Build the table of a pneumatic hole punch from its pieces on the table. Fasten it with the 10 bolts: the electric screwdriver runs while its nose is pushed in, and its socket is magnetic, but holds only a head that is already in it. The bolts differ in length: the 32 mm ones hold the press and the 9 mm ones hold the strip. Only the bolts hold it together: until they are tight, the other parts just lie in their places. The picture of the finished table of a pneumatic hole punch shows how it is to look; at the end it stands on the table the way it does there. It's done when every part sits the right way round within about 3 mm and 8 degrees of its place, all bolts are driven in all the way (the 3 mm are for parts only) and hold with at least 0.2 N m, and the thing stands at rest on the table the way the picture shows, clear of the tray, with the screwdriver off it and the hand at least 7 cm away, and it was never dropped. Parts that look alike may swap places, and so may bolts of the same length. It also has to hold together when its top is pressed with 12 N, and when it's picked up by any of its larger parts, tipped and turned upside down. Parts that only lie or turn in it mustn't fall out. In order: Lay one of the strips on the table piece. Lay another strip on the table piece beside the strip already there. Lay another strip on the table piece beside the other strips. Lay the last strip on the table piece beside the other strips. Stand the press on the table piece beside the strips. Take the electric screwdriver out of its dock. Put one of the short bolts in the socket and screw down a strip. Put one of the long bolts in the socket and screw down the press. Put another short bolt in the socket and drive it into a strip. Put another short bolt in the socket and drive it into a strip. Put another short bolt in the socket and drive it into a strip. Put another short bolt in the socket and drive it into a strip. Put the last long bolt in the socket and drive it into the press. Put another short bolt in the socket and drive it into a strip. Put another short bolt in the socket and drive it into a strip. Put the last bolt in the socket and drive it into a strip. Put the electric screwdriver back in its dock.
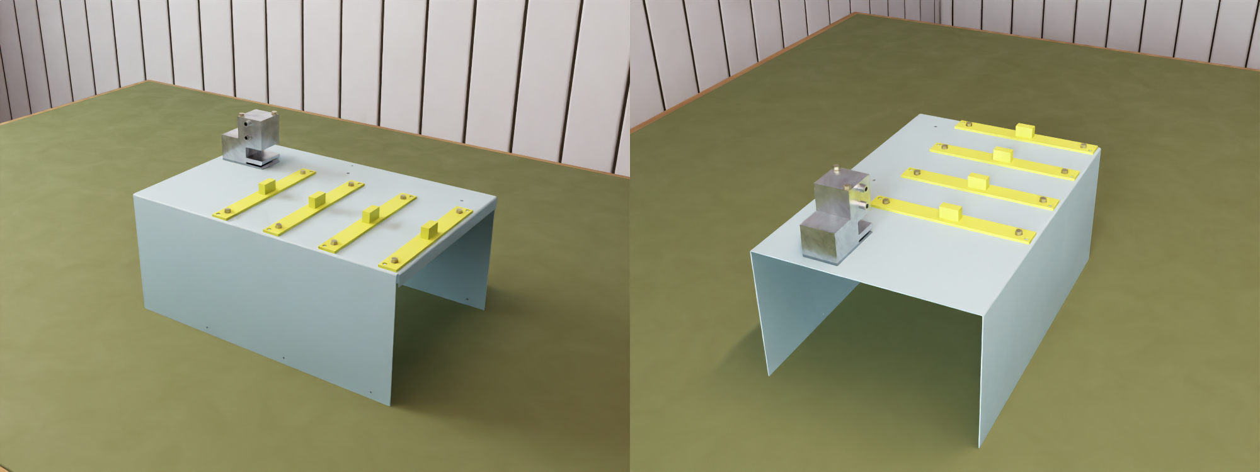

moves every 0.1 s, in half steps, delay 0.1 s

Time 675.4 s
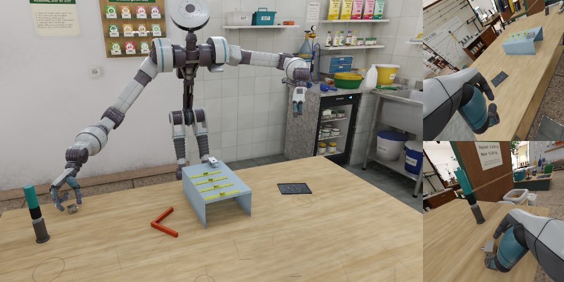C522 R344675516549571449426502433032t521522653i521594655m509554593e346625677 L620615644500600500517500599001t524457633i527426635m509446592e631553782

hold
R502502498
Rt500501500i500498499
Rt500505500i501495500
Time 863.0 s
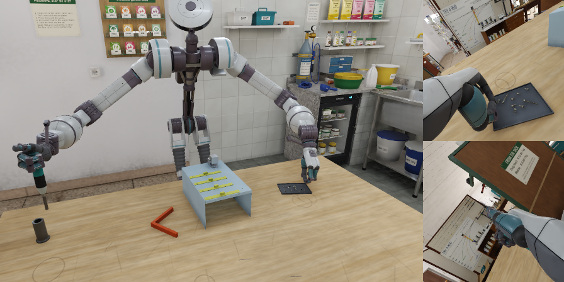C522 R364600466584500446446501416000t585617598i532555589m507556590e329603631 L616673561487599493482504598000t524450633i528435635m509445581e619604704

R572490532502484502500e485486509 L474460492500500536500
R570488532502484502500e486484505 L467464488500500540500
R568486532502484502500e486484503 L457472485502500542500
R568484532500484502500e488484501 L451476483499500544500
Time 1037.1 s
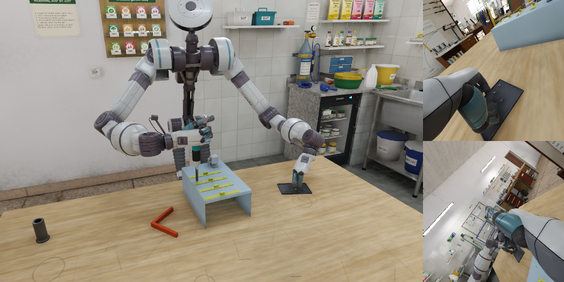C522 R498593532561497579579499439000t586616598i532553587m507552586e372609591 L605680561489599500542505591000t524455633i527429635m509446592e592630690

hold
R500502500
R498502500
R498504500
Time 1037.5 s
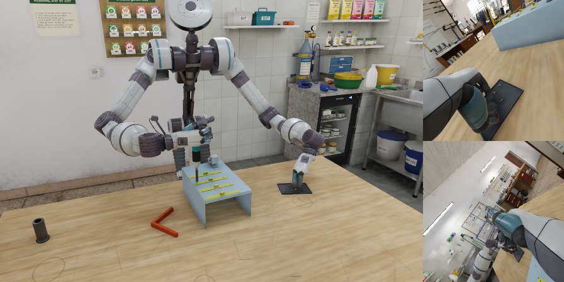C522 R498593532561497579579499439000t586616598i532553587m507552586e372609592 L605680561489599500542505591000t524455633i527429635m509446592e592630690

hold
hold
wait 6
R500500500
R500504500
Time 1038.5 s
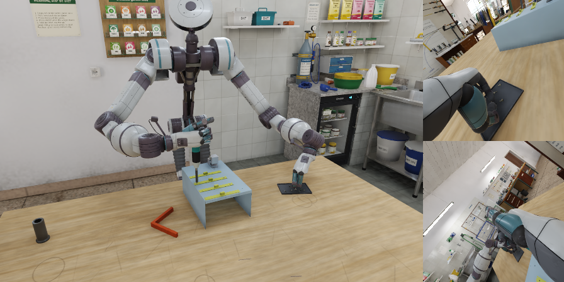C522 R497594532561497579579499439000t586616598i532553587m507552587e372609592 L605680561489599500542505591000t524455633i527429635m509446592e592630690

R500506502
R500508502
R500508500
hold
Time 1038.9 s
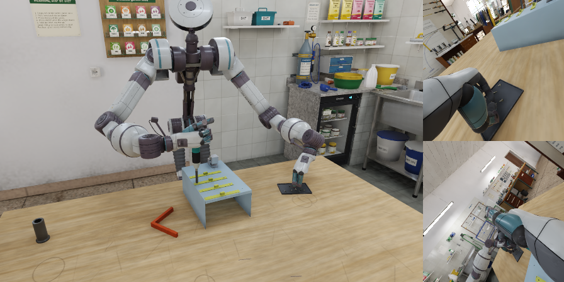C522 R497595532561498579579499439000t586616598i532553587m507552587e372609592 L605680561489599500542505591000t524455633i527429635m509446592e592630690

hold
R500504500
R500506500
hold
hold
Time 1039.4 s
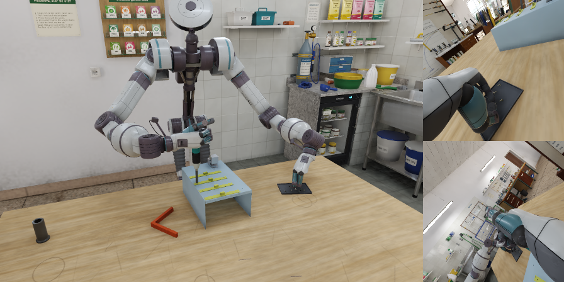C522 R497596532561499579579499439000t586616598i532553587m507552587e372609592 L605680561489599500542505591000t524455633i527429635m509446592e592630690

R500506498
hold
hold
hold
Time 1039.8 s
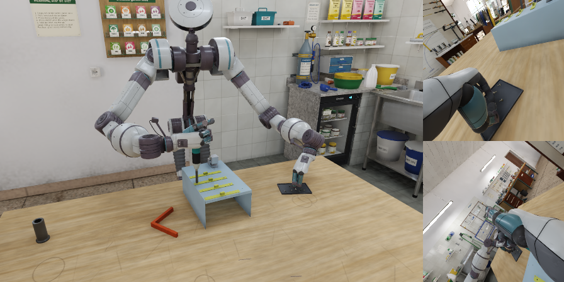C522 R497596532561499579579499439000t586616598i532553587m507552587e372609592 L605680562489599500542505591000t524455633i527429635m509446592e592630690

R498506500
hold
R500506498
R500506498
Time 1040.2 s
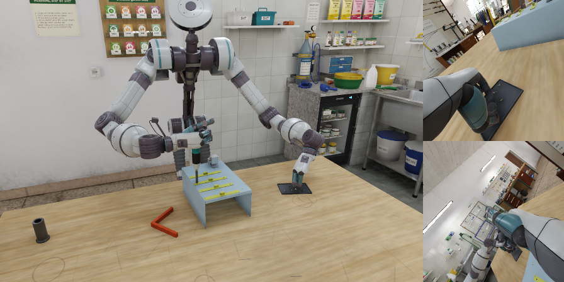C522 R497596532561499579579499439000t586616598i532553587m507552587e372609592 L605680561489599500542505591000t524455633i527429635m509446592e592630690

hold
hold
R500506498
hold
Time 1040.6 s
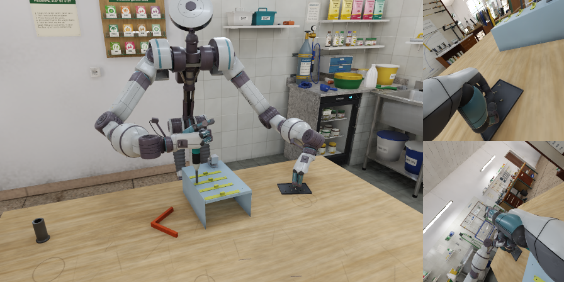C522 R497596532561499579579499439000t586616598i532553587m507552587e372610592 L605680561489599500542505591000t524455633i527429635m509446592e592630690

hold
R500508498
hold
R498506500
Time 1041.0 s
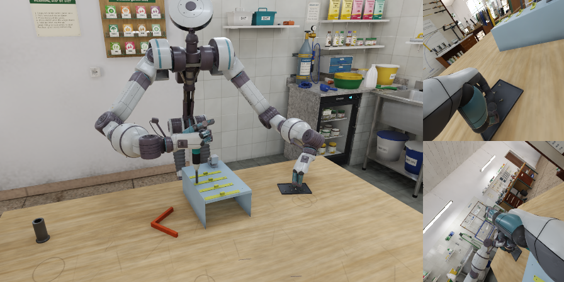C522 R497596532561499579579499439000t586616598i532553587m507552587e372610592 L605680561489599500542505591000t524455633i527429635m509446592e592630690

hold
R500506498
R500508498
hold
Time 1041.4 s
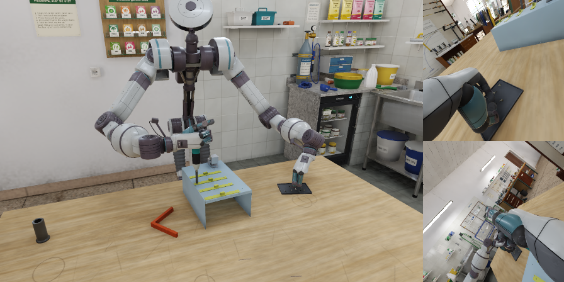C522 R497597532561499579579499439000t586616598i532553587m507552587e372610592 L605680561489599500542505591000t524455633i527429635m509446592e592630690

hold
hold
hold
hold
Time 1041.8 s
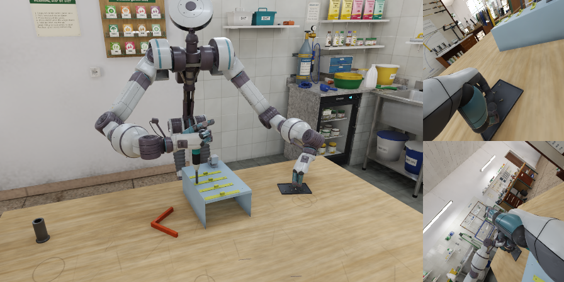C522 R497597532561499579579499439000t586616598i532553587m507552587e372610592 L605680561489599500542505591000t524455633i527429635m509446592e592630690

R500508498
hold
hold
hold
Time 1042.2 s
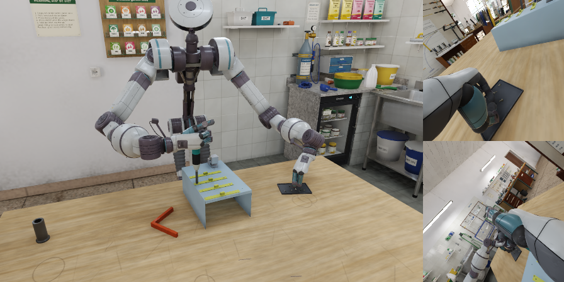C522 R497597532561499580580499439000t586616598i532553587m507552587e372610592 L605680561489599500542505591000t524455633i527429635m509446592e592630690

Ri500501493m500502492
hold
hold
hold
hold
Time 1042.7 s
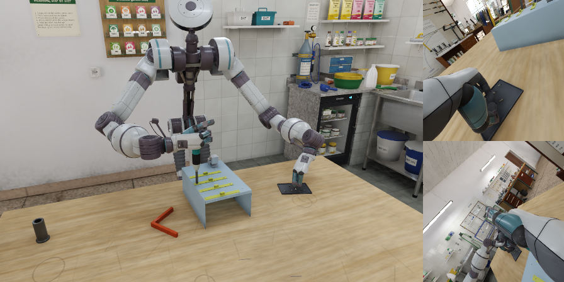C522 R497597532561499579579499439000t586616598i532553587m507552587e372610592 L605680562489599500542505591000t524455633i527429635m509446592e592630690

hold
Re657652581
R500508500
L502502500
R492510494m500502493
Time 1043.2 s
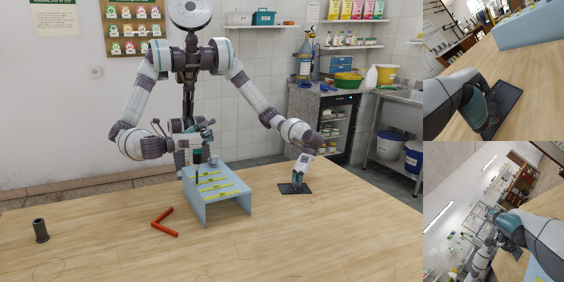C522 R498597532560498580580498439000t586616598i531553587m507552586e385623598 L604680561489599500542504591000t524455633i527429635m509446592e592630691

hold
Ri501502493
hold
R500508498
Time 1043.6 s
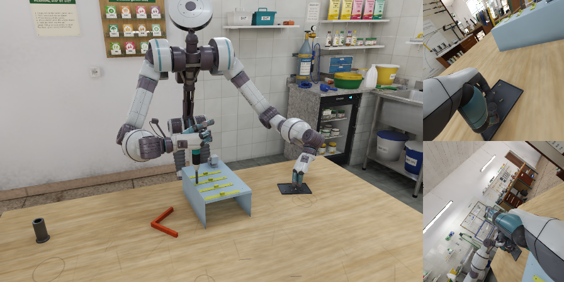C522 R497597532561499579579499439000t586616598i532552587m507552587e392628602 L605680562489599500542505591000t524455633i527429635m509446592e593630691

hold
hold
hold
hold
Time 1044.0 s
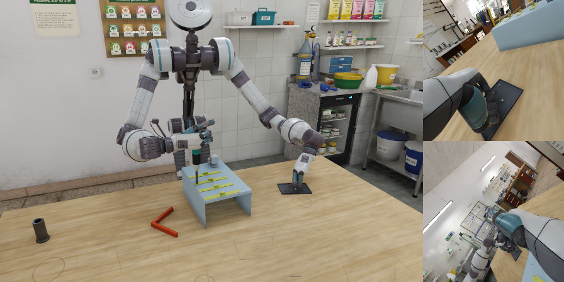C522 R498597532561499579579499439000t586616598i532552587m507552587e392628602 L605680562489599500542505591000t524455633i527429635m509446592e593630691

hold
hold
hold
hold
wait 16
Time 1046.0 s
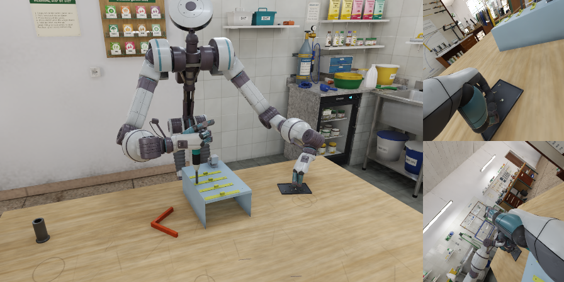C522 R497597532561499579579498439000t586616598i532552587m507552587e392628602 L605680562489599500542505591000t524455633i527429635m509446592e593630690

hold
hold
hold
hold
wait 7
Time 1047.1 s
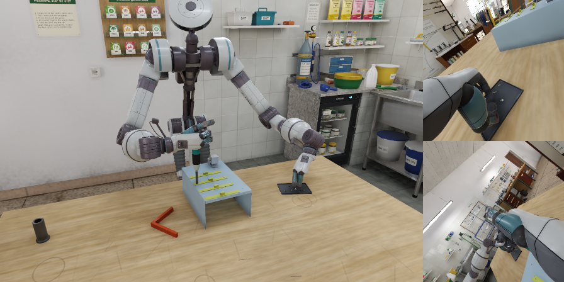C522 R497597532561499579579498439000t586616598i532552587m507552587e392628602 L605680562489599500542505591000t524455633i527429635m509446592e593630690

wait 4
L498504500
R498504498 L494504500
R500500498 L490504499500498500500
R500496498 L486504501
R500490500 L484506501
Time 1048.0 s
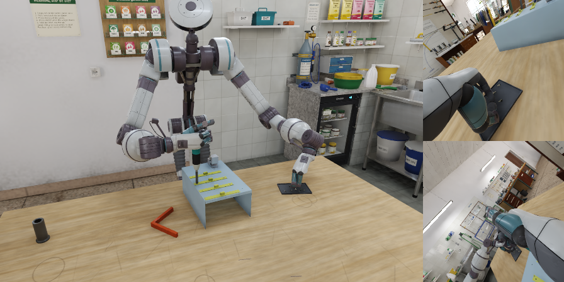C522 R497597532561499579579499439000t586616598i532552587m507552587e392628602 L604680562489599500542505591000t524455633i527429635m509446592e592631691

R498482500 L486508501498500500500
R498476500 L488508499
R498468500 L492510502
R498476502 L494508502500498500500
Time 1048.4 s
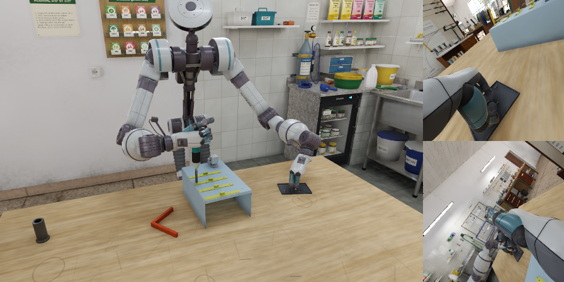C522 R497594532561497579579499439000t586617598i532552587m507552586e392628601 L601682562489599499541505591000t524455633i527429635m509446592e591632692

R498482502 L498508504
R500488500
hold
L500502500
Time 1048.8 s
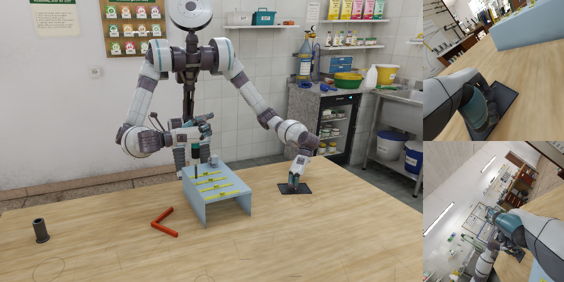C522 R497590532561497579579499439000t586617598i532552587m507552586e391627600 L600683562490599499541505591000t524455633i527429635m509446592e590633693

R500500502
hold
hold
hold
hold
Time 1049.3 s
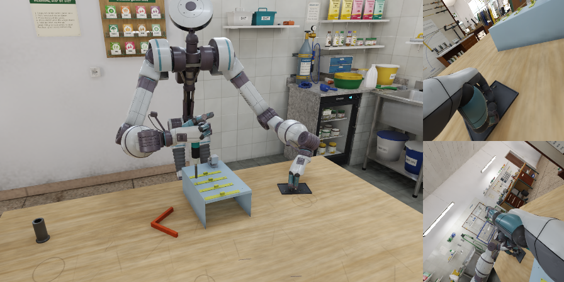C522 R497589532561497579579499439000t586617598i532552587m507552586e391627600 L600683562489599499541505591000t524455633i527429635m509446592e590633693

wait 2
L500502502
hold
L500504502
Lt500498500i500502500
L500504500t500496500i500505500
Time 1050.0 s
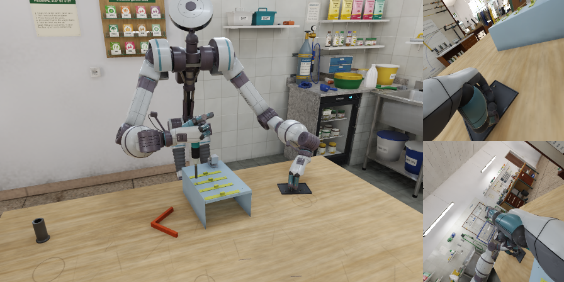C522 R497589532561497579579499439000t586617598i532552587m507552586e391627600 L600683562489599499541505591000t524455633i527429635m509446592e590633693

Lt500496500i501505500
L500504500t500496500i501504500
Lt500501500i500501500
Lt500498499i500503498m500500499
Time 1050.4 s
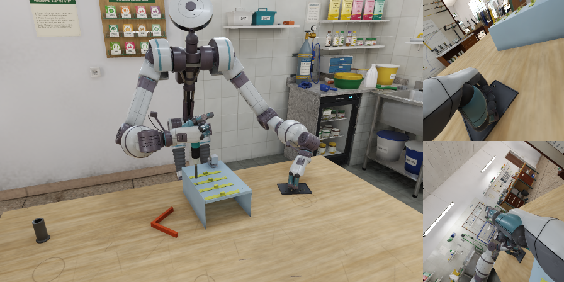C522 R497589532561497579579499439000t586617598i532552587m507552586e391627600 L600684562489599499541505591000t524451633i528433636m509446592e590633693

L500502502t501496498i501506497m500500496
Lt501494497i501507497
L500502500t501495498i501505498m500500496
Lt500498499i500502499m500500496
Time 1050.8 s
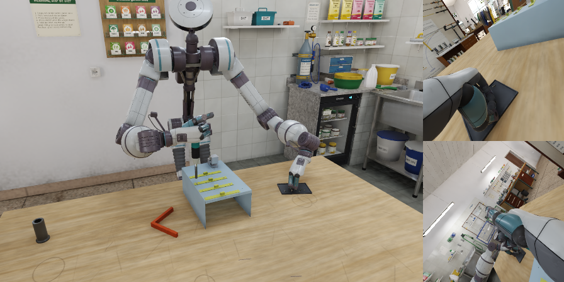C522 R497589532561497579579499439000t586617598i532552587m507552586e391627600 L600684562489599499541505591000t524451633i528435635m509446589e590633693

Lm500500496
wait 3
Lm500500501
hold
hold
Le518486505
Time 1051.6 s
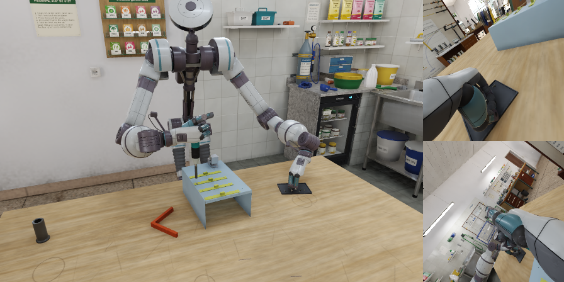C522 R497589532561497579579499439000t586617598i532552587m507552586e391627600 L600684562490599499541505591000t524451633i528435635m509446585e590633693

hold
Lt501497499
L498500500m500499499
Lm500499497
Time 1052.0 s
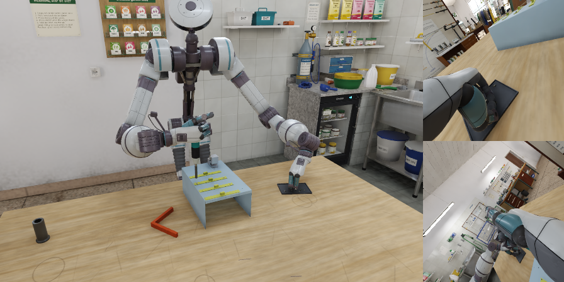C522 R497589532561497579580499439000t586617598i532552587m507552586e391627600 L600684562490599499540505591000t524451633i528435635m509446585e592631693

L498494500
L500488500m500500497
L500486500
L500490500
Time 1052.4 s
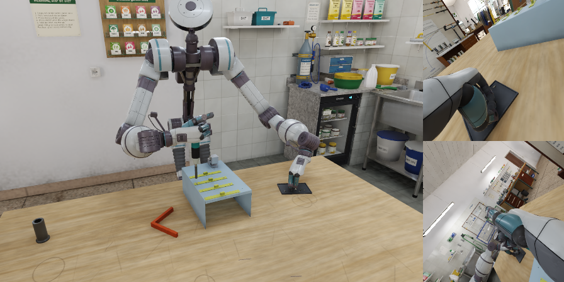C522 R497589532561497579579499439000t586617598i532552587m507552586e391627600 L600683562489599499541505591000t524451633i528435635m509445582e593631693

hold
hold
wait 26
R502498502
R502494502 L500496500
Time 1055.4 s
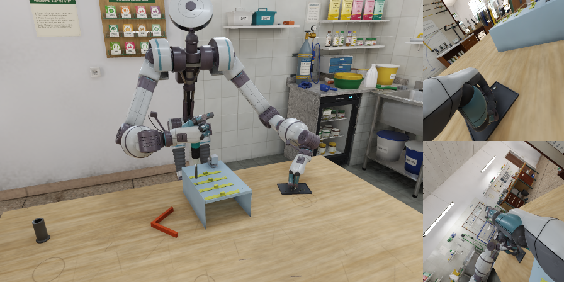C522 R497589532561497579579499439000t586617598i532552587m507552586e391627600 L600681562489599499541505591000t524451633i528435635m509445581e593631693

R504488502 L500490500
R508480504 L500484500
R516470507 L498476500500500502500
R525464512 L498470500502500504500
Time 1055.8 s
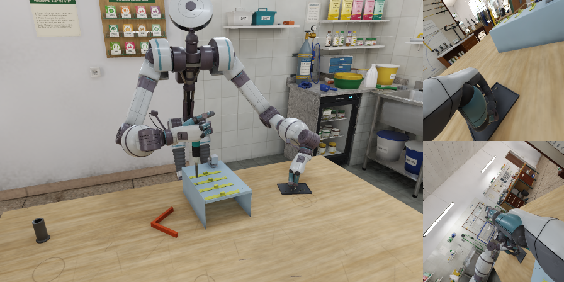C522 R498588532561497579579499439000t586617598i532552587m507552586e392627600 L600680562489599499541505591000t524451633i528435635m509445581e593630694

R535462514 L500462500504498508500
R545470519 L500458500505496514500
R555480521 L494456498507492524500
R561486524e524502495 L488458493510490531500
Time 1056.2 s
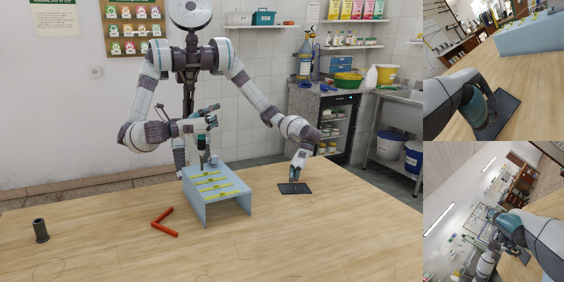C522 R504581535560497580580499439000t586617598i532552587m507552586e395626598 L600673562484599500539506592000t524451633i528435635m509445581e595629692

R565490524 L481462487512488537500
R567494524 L475466482514488541500
R569498526 L469474484514486543500
R568496528 L465476484513486543500
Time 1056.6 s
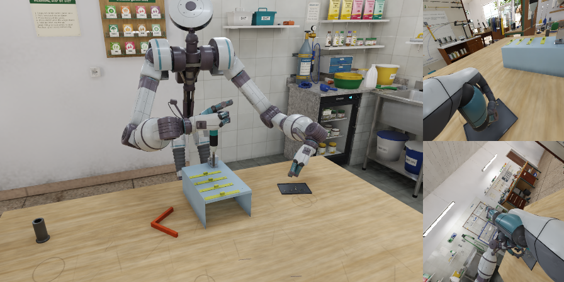C522 R517579540560497580580499440000t586617598i532552587m507552586e401627597 L595664560461592506530507595000t524451633i528435635m509445581e594628687

R566494528 L463478484514486543500
R564494528 L461480484512486543500
R564498528 L461484484514486541500
R566498528e532502498 L463484482514486541500
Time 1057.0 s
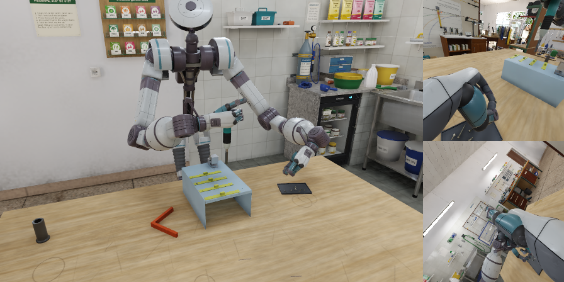C522 R533579546560497580580499440000t586617598i532552587m507552586e411628597 L586659556432573508517505598000t524451633i528435635m509445581e588631681

R566496528 L461482482511488543500
R567494526 L461484484512486543500
R566496528 L459484484513486543500
R568496528 L457484485513486543500
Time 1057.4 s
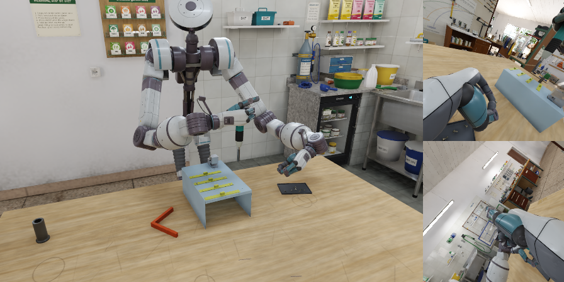C522 R544578551560497580580499440000t586617598i532552587m507552586e417628597 L578655553415552507508501600000t524451633i528435635m509445581e583634678

R568496528 L457484487513486543500
R568492528e532492494 L457484487514486541500
R565494526e515482481 L457482483512486541500
R561498526e509478479 L457486483512488539500
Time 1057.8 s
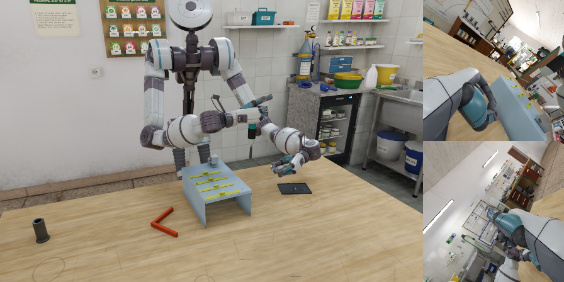C522 R558578556560497580580499440000t586617598i532552587m507552586e425628597 L569650550403525502500492600000t524451633i528435635m509445581e575638677

R553506521e503480478 L461490486510490535500
R545508519498502500500e503482482 L469488488508490529500
R531518514 L478494495507492520500
R519518509 L486498497503496514500
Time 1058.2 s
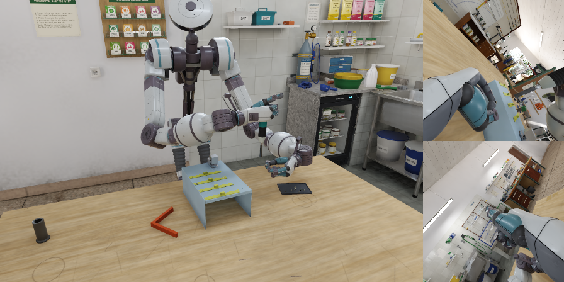C522 R570578561560497580580499440000t586617598i532552587m507552586e428624593 L561647546400501495495484599000t524451633i528435635m509445581e566643677

R510514505 L494496498
R504510500 L496500500500498502500
Lt501497498
hold
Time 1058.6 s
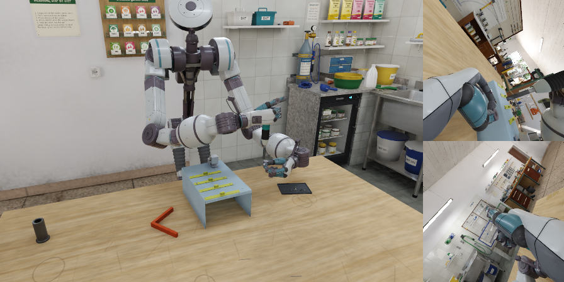C522 R573582562561497579579498439000t586617598i532552587m507552586e429625594 L559646546400495493494482598000t524451633i528435635m509445581e563644678

L500498500
hold
R500500500
hold
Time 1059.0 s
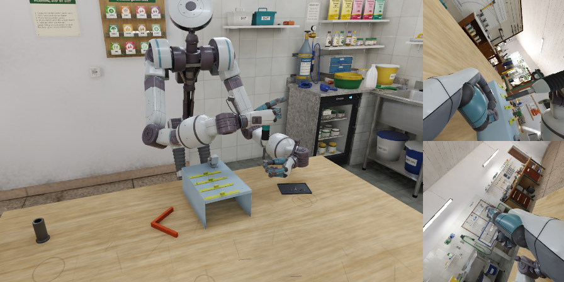C522 R572582562561497579579498439000t586617598i532552587m507552586e429625594 L559646546400495493494482598000t524451633i528435635m509445581e563645678

hold
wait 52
Re490492491
R500498502e475478475
Re460462458
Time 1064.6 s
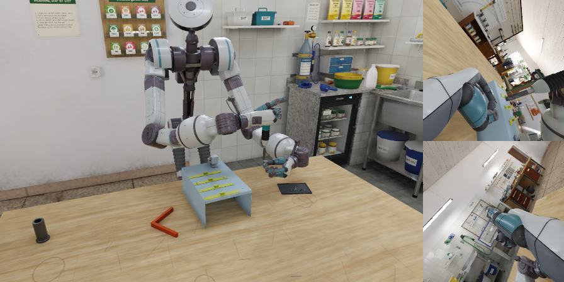C522 R573582562561497579579498439000t586617598i532552587m507552586e429625594 L559646546400495493494482598000t524451633i528435635m509445581e563645678

Re455452451
Re457448451
Re461446454
Re468450460
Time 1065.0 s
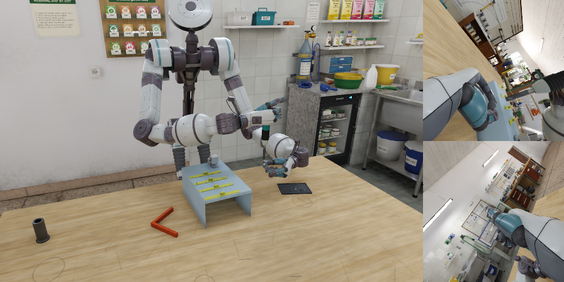C522 R573582562561497579579498439000t586617598i532552587m507552586e421617586 L559646546400495493494482598000t524451633i528435635m509445581e563645678

Re479466475
hold
hold
hold
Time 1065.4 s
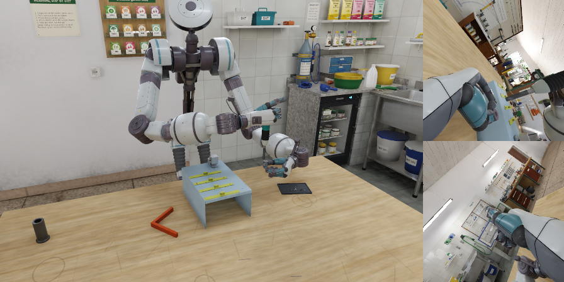C522 R573582562561497579579498439000t586617598i532552587m507552586e417611581 L559646546400495493494482598000t524451633i528435635m509445581e563645678

R500498500
hold
Li500502500
hold
R500500500
R502502502 Lt501496498
